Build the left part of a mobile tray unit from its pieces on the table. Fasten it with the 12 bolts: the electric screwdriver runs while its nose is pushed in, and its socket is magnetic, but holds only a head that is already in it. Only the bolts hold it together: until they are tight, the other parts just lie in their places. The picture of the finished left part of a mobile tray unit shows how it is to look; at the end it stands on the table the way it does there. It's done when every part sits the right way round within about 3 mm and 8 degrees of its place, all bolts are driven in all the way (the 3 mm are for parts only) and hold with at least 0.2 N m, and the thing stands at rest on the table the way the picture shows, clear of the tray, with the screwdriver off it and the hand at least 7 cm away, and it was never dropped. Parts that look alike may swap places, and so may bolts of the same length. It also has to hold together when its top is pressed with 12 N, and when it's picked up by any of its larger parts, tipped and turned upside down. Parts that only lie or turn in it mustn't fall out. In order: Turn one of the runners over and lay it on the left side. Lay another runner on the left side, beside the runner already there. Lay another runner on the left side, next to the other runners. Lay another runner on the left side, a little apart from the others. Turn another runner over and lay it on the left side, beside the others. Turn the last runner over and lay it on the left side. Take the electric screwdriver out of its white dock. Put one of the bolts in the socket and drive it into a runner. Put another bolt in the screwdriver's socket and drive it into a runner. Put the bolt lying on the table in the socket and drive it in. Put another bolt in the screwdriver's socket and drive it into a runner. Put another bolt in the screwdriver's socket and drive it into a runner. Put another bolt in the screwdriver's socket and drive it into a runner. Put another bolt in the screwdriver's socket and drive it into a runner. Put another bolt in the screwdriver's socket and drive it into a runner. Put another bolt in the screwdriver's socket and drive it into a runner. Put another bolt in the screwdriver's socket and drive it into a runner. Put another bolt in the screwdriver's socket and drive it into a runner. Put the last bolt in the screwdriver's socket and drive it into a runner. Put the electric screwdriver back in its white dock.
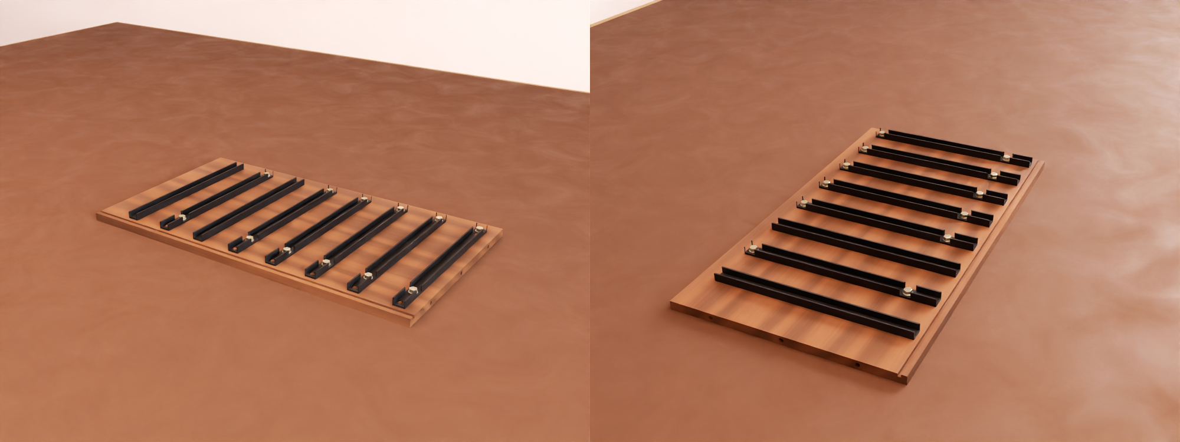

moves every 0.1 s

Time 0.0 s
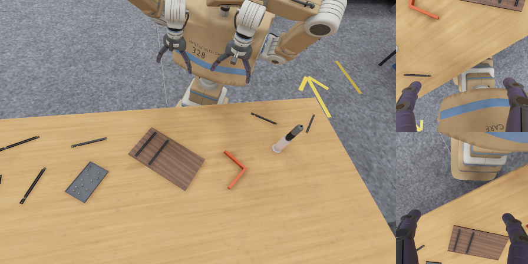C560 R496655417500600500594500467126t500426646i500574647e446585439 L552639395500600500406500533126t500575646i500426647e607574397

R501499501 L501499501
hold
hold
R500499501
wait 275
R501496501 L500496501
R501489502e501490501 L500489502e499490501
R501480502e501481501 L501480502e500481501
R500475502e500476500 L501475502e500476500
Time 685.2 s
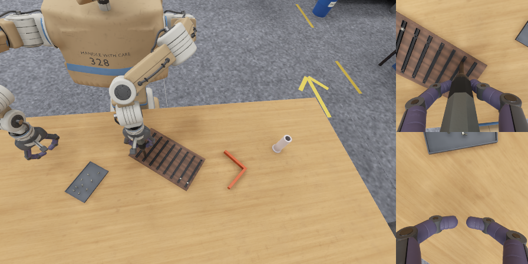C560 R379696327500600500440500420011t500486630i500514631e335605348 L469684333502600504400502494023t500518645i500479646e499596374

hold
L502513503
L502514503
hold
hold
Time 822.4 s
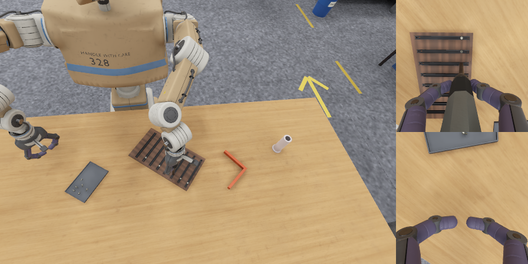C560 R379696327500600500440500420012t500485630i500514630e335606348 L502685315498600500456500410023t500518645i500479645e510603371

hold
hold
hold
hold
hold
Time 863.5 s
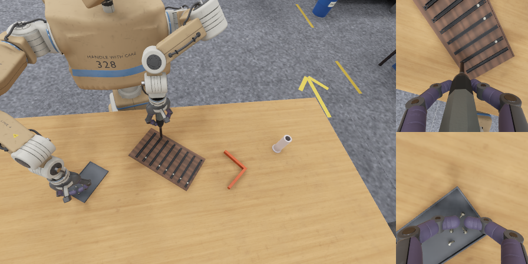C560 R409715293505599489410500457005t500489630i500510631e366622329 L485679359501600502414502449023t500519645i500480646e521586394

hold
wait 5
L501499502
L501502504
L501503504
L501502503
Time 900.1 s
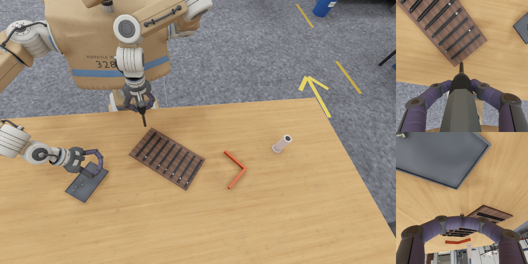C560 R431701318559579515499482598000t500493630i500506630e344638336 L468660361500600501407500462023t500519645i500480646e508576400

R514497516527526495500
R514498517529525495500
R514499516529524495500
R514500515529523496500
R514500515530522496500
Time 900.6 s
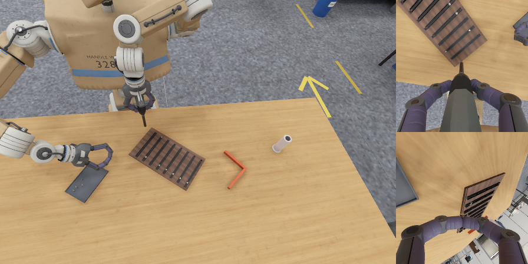C560 R439700326572566522536437568000t500493630i500506630e341647339 L468660361500600501407500462023t500519645i500480646e508576400

R515499516531522496500
R515499516532521497500
R515500516533518498500
R514500516533515498500
R514500515534515498500
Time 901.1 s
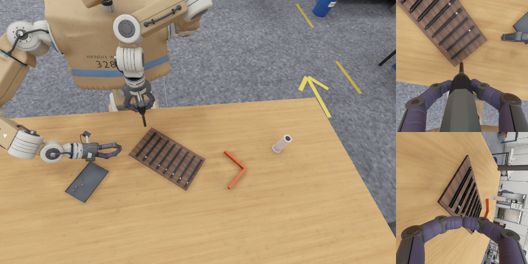C560 R446700334582549529549413507000t500493630i500506630e342657343 L468660361500600501407500462023t500519645i500480646e508576400

R514500515535515498500e503518508
R514499516535514498500
R515499517535513499500
R515500517536511500500
R515500516536508500500
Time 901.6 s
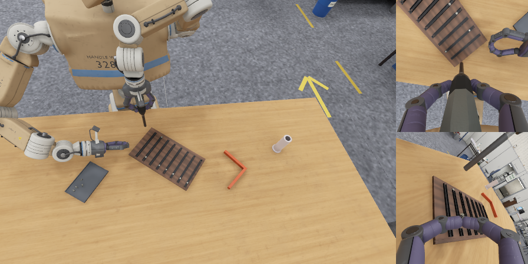C560 R454700342590530533544431443000t500493630i500506630e343667348 L468660361500600501407500462023t500519645i500480646e508576400

R515501516537507501500
R515501516537506501500
R514501515538505501500
R514499515534504500500
R516497517528504500500
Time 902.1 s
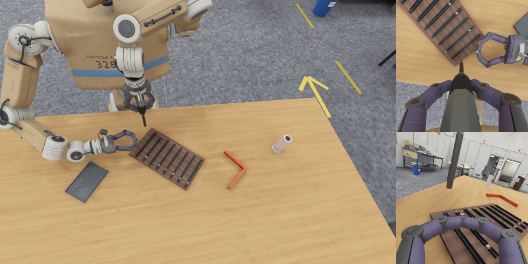C560 R461701350592510537539484409000t500493630i500506630e350678355 L468660361500600501407500462023t500519645i500480646e508576400

R518495518518503500500
R519493519510502500500
R518493517504501500500
R515494515
R510496511
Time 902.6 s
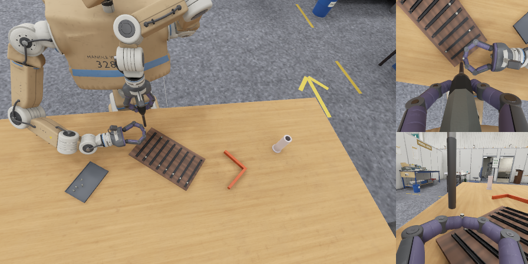C560 R469698358593504536536501407000t500493630i500506630e355684360 L468660361500600501407500462023t500519645i500480646e508576400

R505498506
hold
hold
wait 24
R500498502
R498498504500502500500
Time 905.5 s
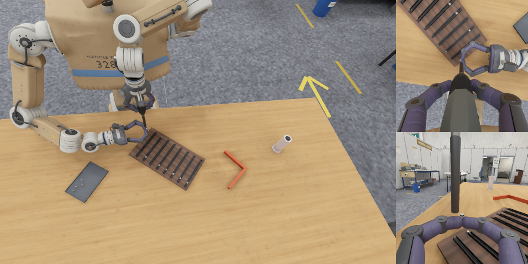C560 R470698360593504536536501407000t500493630i500506630e355685360 L468660361500600501407500462023t500519645i500480646e508576400

R497497506500503500500
R496496507500503500500
R497496506501503500500
R498497504
R500498502500501500500
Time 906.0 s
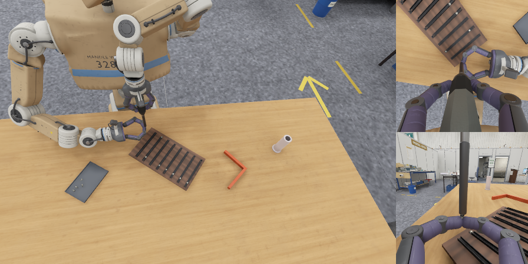C560 R469697362595504531531502405000t500493630i500506630e351686364 L468660361500600501407500462023t500519645i500480646e508576400

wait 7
Rt500503498
hold
hold
R501498501
hold
R501497501
R501497501
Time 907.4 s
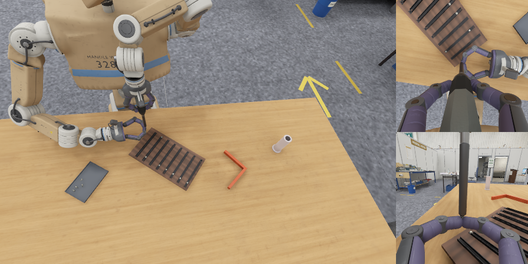C560 R469697362595504531531502405000t500493630i500506630e351686364 L468660361500600501407500462023t500519645i500480646e508576400

R501497501
hold
hold
Ri500495498
hold
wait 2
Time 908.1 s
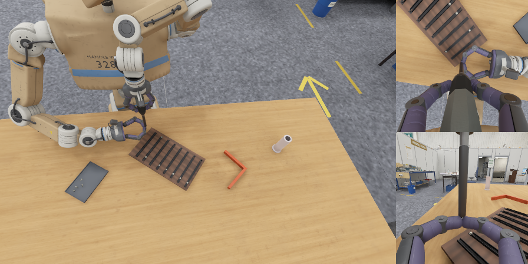C560 R469696362595504531531502405000t500493630i500506630e351686364 L468660361500600501407500462023t500519645i500480646e508576400

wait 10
R501498502
Ri500496498
Rt500501499i500498499
Rt500499500i500501500
Rt500497500i500503500
Rt500495500i500505500
Rt500494500i500508500
R500499501i500506500
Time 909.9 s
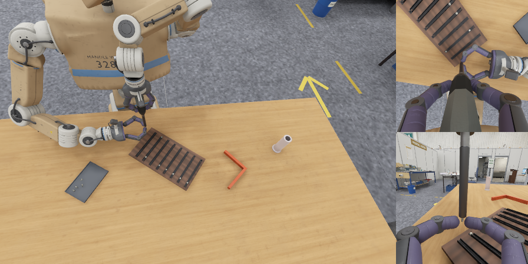C560 R469696362595504531531502405008t500487630i500512630e351686364 L468660361500600501407500462023t500519645i500480646e508576400

Ri500503500
Rt500499500
hold
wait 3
R495499499 L506496500
R488500496499500501500t500503500i500497500 L512495497
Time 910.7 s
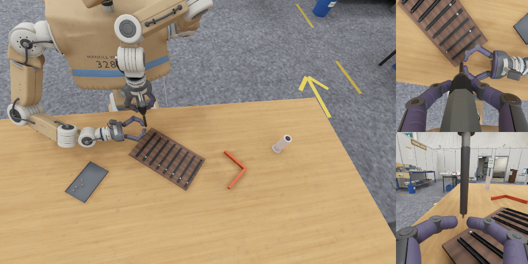C560 R467696361595504531531502405011t500486630i500514630e351686364 L469660361500600501407500462023t500519645i500480646e508576400

R480499489495498505500t500502499i500498499 L524501493
R475498482490496510500t500503499i500495498e483475478 L535511488e520504498
R470496474485494515500t500503498i500495497 L542518485
R467495468482492518500t500503499 L542520485
R465495464480490521500i500497499 L538519487
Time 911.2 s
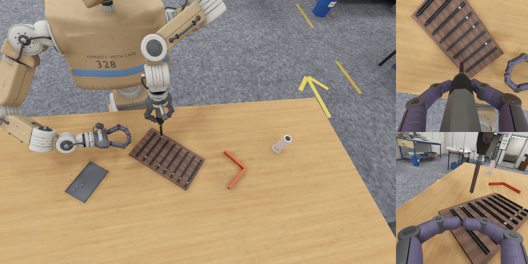C560 R453696348588532535541487410001t500491628i500508627e343672353 L488668354500600501407500462023t500519645i500480646e518579399

R465495463479490522500t500498502i500503503 L531517489499500500500
R466497462479489522500 L523513493
R466500462480488523500 L516509497
R466502462482487523500e521450470 L512508499
R466503462483486523500e524445472 L510510499
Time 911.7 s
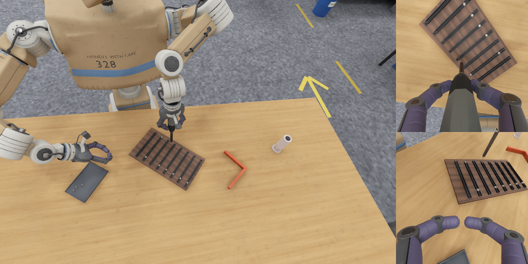C560 R435698327561573531565476428006t500489630i500511630e347649337 L498675351500600500407500462023t500519645i500480646e525583397

R466505462484484524500e529444476 L510511499
R466509466485484524500e535450481 L510510500
R466511465485483524500e541453486 L507505500
R467512464485483524500e547458490 Li500534483
R470515467487485522500e545471494
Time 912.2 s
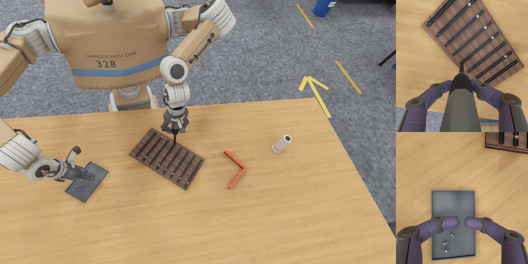C560 R417704307521596521589491455006t500489630i500511630e363625330 L501679351500600500407500462023t500519645i500480646e527585396

R476514472489487518500e540481497
R483516482492491513500 Le499502499
R491514490494495508500
R496517498 L500498502
R499518501
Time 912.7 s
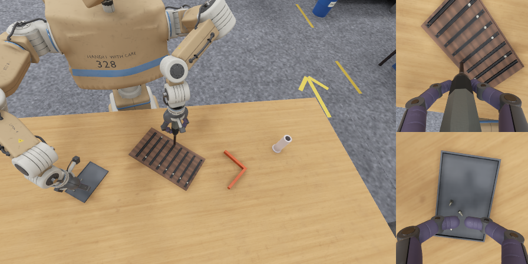C560 R411714299504599512594500465006t500489630i500511630e375622329 L501679351500600500407500462023t500519645i500480646e527585396

R500510501
R500503501
hold
hold
hold
hold
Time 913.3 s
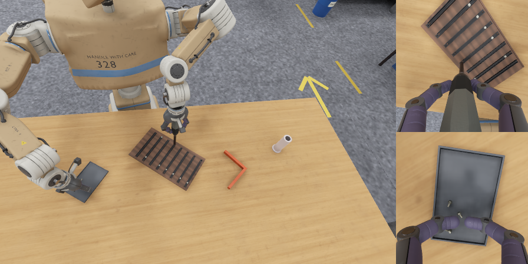C560 R411716299504599512594500466006t500489630i500511630e375623329 L501679351500600500407500462023t500519645i500480646e527585397

hold
hold
hold
hold
hold
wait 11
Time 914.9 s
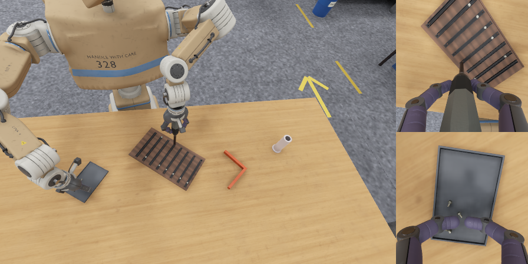C560 R411716299504599512594500465006t500489630i500511630e375623329 L501679351500600500407500462023t500519645i500480646e527585397

hold
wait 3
L500500503
L500502505
L500502505
L500501504
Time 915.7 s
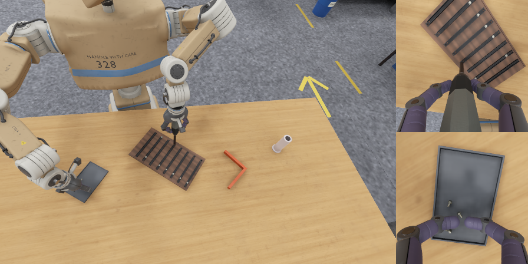C560 R411716299504599512594500465006t500489630i500511630e375623329 L501680352500600500407500462023t500519645i500480646e527586397

L501500502
hold
hold
L500499502
hold
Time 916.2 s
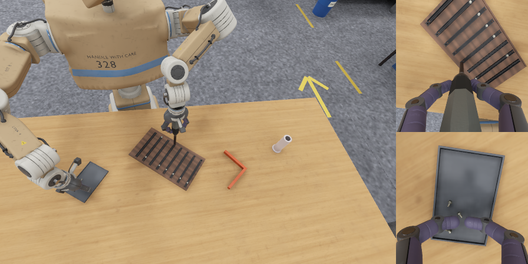C560 R411716299504599512594500465006t500489630i500511630e375623329 L501681352500600500407500462023t500519645i500480646e528586396

L500500502
hold
hold
hold
hold
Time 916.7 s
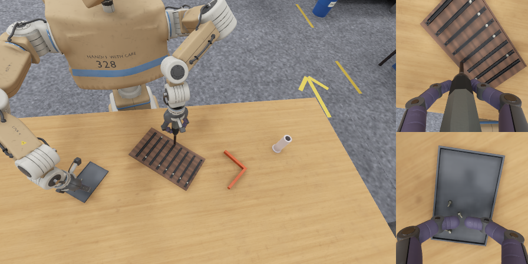C560 R411716299504599512594500465006t500489630i500511630e375623329 L501681352500600500407500462023t500519645i500480646e528586396

hold
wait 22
L501498502
L501497501
L500497501
L499497501
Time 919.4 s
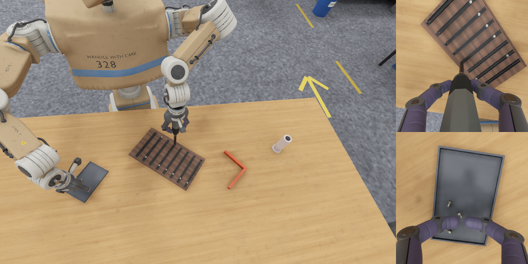C560 R411716299504599512594500466006t500489630i500511630e375623329 L501681352500600500407500462023t500519645i500480646e528586396

hold
hold
L500499501
L500500501
hold
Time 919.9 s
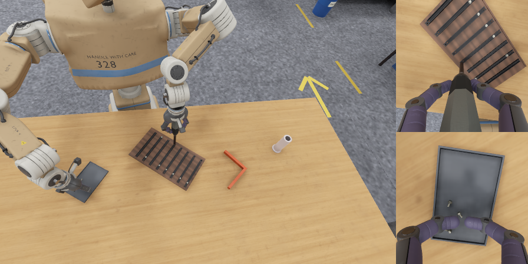C560 R411715299504599512594500465006t500489630i500511630e375623329 L501681352500600500407500462023t500519645i500480646e528586396

L500500502
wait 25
L501499501
L501497502
L501496502
hold
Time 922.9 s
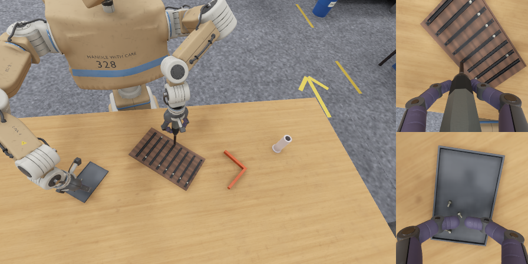C560 R411716299504599512594500466006t500489630i500511630e375623329 L501681352500600500407500462023t500519645i500480646e528586397

L501498501
L500499501
L500500501
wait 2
L500499502
L500500501
hold
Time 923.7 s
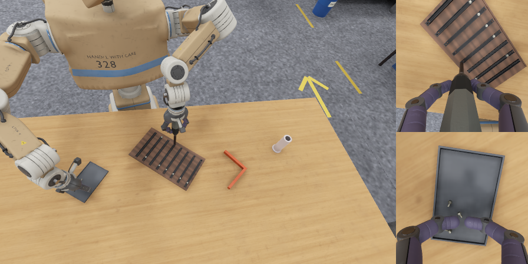C560 R411715299504599512594500465006t500489630i500511630e375623329 L501681352500600500407500462023t500519645i500480646e528586396

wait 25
L500498502
L500497502
hold
L500497501
hold
L500498501
L501499501
hold
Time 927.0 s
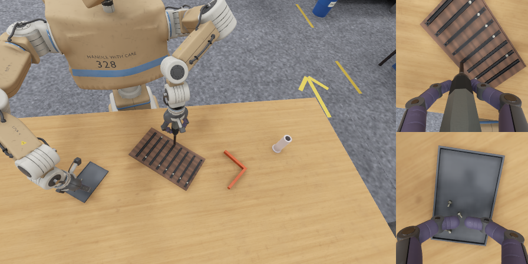C560 R411716299504599512594500465006t500489630i500511630e375623329 L501681352500600500407500462023t500519645i500480646e528586396

L501500501
hold
hold
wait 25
L500499502
L500501502
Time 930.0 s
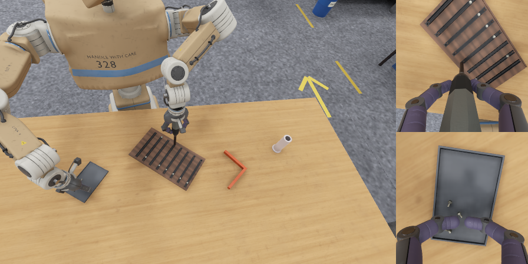C560 R411716299504599512594500466006t500489630i500511630e375623329 L501681352500600500407500462023t500519645i500480646e528587396

L500504501
L500505501
L500506502
L500508502
L501509502
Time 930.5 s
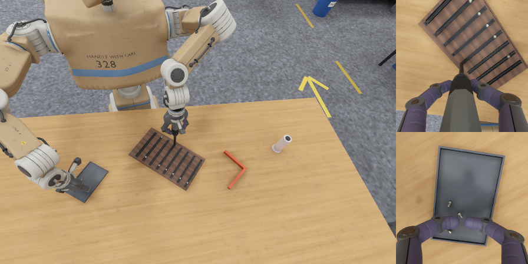C560 R411715299504599512594500465006t500489630i500511630e375623329 L501683351500600500407500462022t500519645i500480646e528588395

L501510502
L501511502i500534484
L501512502
L501513502
hold
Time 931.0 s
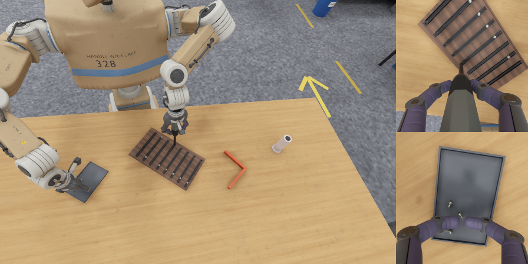C560 R411716299504599512594500466006t500489630i500511630e376624329 L501684351500600500408500462022t500518645i500479645e528588395

L502513503
L502513503
L501514503
hold
hold
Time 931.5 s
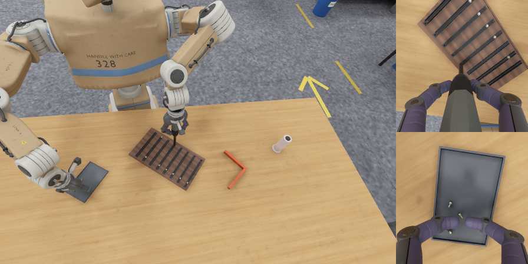C560 R411716299504599512594500466006t500489630i500511630e376624329 L501684351500600500408500462022t500518645i500479645e528589395

hold
hold
L502514503
hold
hold
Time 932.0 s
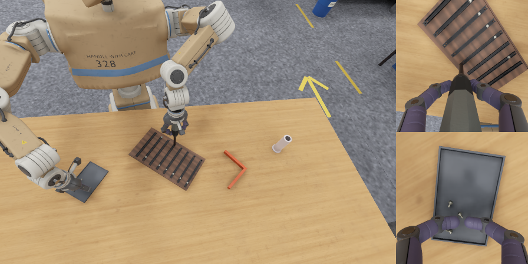C560 R411716299504599512594500466006t500489630i500511630e376624329 L501684351500600500408500462022t500518645i500479645e528589395

hold
hold
L501514503
hold
hold
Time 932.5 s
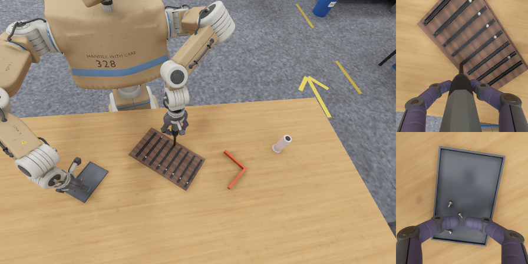C560 R411715299504599512594500465006t500489630i500511630e376624329 L501684351500600500408500462022t500518645i500479645e528589394

hold
hold
L501514503
hold
hold
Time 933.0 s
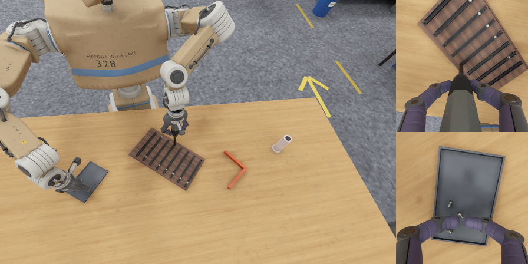C560 R411715299504599512594500465006t500489630i500511630e376624329 L501684351500600500408500462023t500518645i500479645e528589394

hold
hold
hold
hold
hold
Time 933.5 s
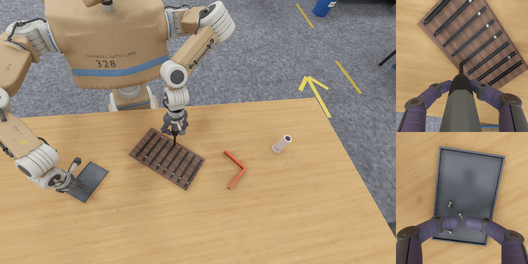C560 R411715299504599512594500465006t500489630i500511630e376624329 L501684351500600500408500462023t500518645i500479645e528589394

hold
hold
hold
hold
hold
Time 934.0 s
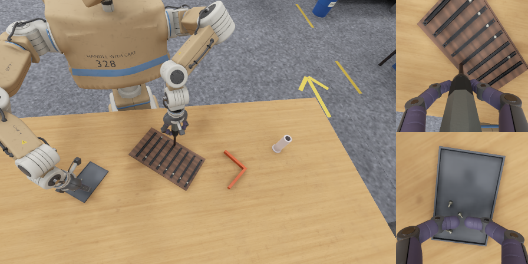C560 R411715299504599512594500465006t500489630i500511630e376624329 L501684351500600500408500462023t500518645i500479645e528589394

hold
hold
hold
hold
hold
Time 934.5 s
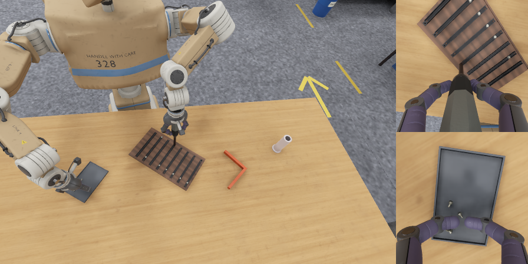C560 R411715299504599512594500465006t500489630i500511630e376624329 L501684351500600500408500462023t500518645i500479645e528589394

hold
hold
hold
hold
hold
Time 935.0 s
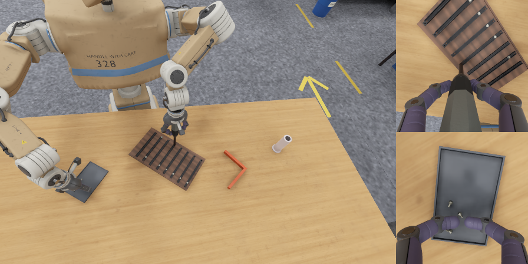C560 R411715299504599512594500465006t500489630i500511630e376624329 L501684351500600500408500462023t500518645i500479645e528589394

hold
hold
hold
hold
L502511503
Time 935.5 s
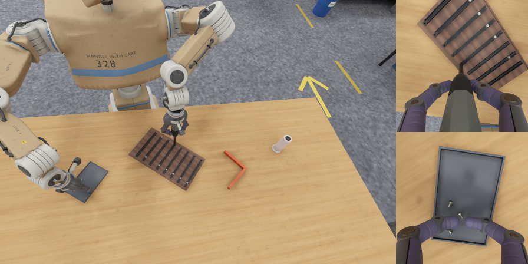C560 R411715299504599512594500465006t500489630i500511630e376624329 L501684351500600500408500462023t500518645i500479645e528589394

L501507502
L501503502
L501499502500500501500
L506498504498500505500
L511500506496500510500
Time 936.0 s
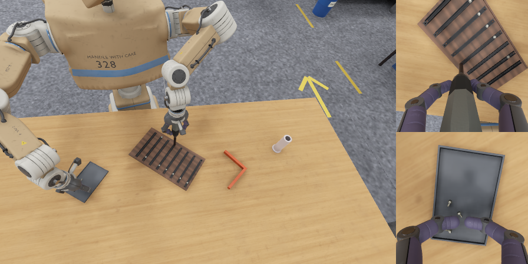C560 R411716299504599512594500465006t500489630i500511630e375623329 L502684351497600500408497462023t500519645i500479646e530588396

L515502508495500513500
L515502508495500513500
L514503507495501513500
L515504507495501513500e541522520
L516505508495500513500
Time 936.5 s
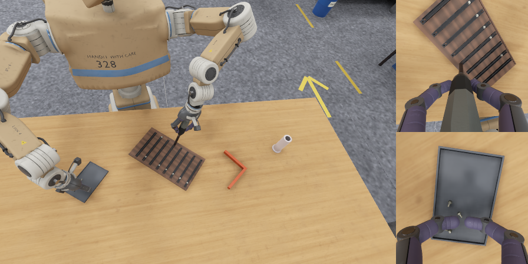C560 R411715299504599512594500465006t500489630i500511630e375623329 L509684354476597490410474464023t500519645i500479646e551594407

L516505508496500513500
L513502506496500512500
L511497505497500509500
L507488504498500505500
L503479503
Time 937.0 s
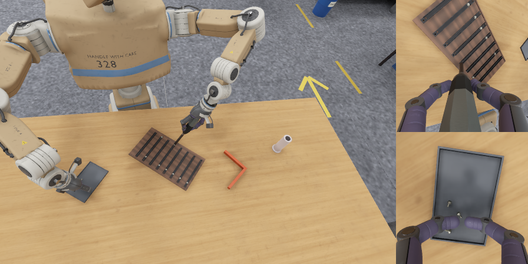C560 R411715299504599512594501466006t500489630i500511630e375623329 L515684357460590484416457466023t500519645i500479646e562600418

R499499502 L500475503
L498477503
L498485502
L499493501
hold
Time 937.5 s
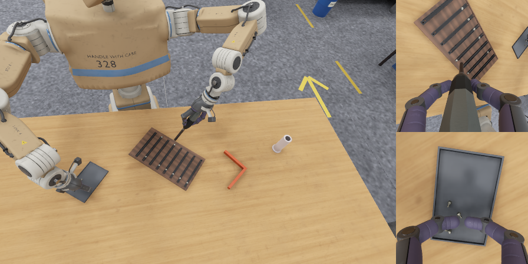C560 R411715299504599512594500465006t500489630i500511630e375623329 L515675358460590484417457466023t500519645i500479646e562596421

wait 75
Li500535483
hold
hold
hold
hold
hold
hold
hold
hold
hold
hold
hold
hold
hold
R499500502500501500500
R498502502500503500500
R498503502500503500500
